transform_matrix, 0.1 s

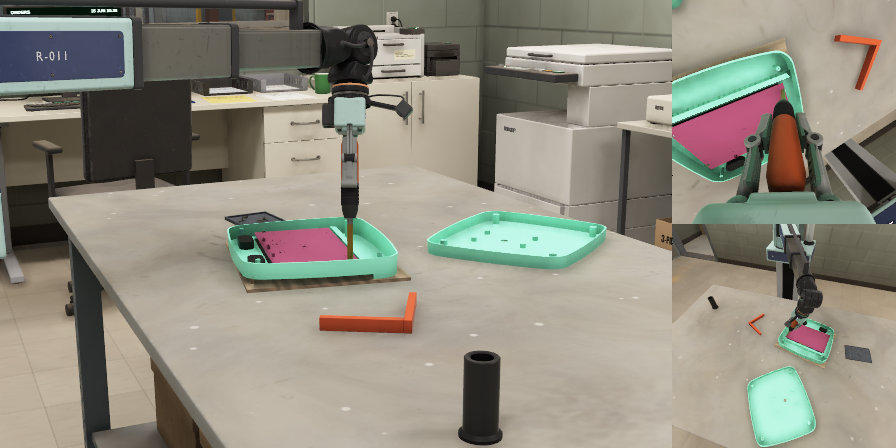R 737 231 161, -14 -27 -95, -42 -85 31, 30. Base. Camera 56 -1239 473, 40 89 -23, 91 -41 -1
matrix: 0.897 -0.417 -0.145 0.737 -0.441 -0.854 -0.274 0.231 -0.009 0.310 -0.951 0.161; gripper: 0.030
base: 0.000 0.000 0.000

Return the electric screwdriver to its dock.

matrix: 0.901 -0.410 -0.142 0.741 -0.434 -0.858 -0.275 0.233 -0.009 0.310 -0.951 0.149; gripper: 0.020
